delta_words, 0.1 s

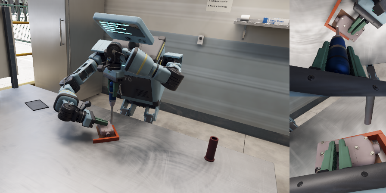R -162 551 1021, 87 37 33, 35 -1 -94, 7. L -124 358 973, -1 100 -1, -66 0 75, 33. Base. Camera 603, 3 35 94, 100 -10 0

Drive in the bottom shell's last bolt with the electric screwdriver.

R down 3 tipaway 0 close 7 L up 22 close 33 B500500500
